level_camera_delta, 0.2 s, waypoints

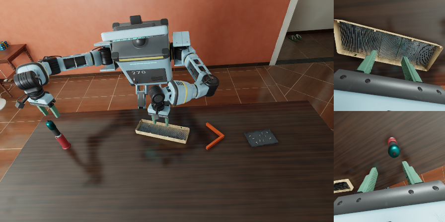R -639 636 686, 1 100 1, -96 1 27, 62. L -98 801 734, 0 100 -1, -95 0 30, 62. Base. Camera 887, -6 69 72, 100 8 0

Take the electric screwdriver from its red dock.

R477497483499500501500 L501492500500500500500
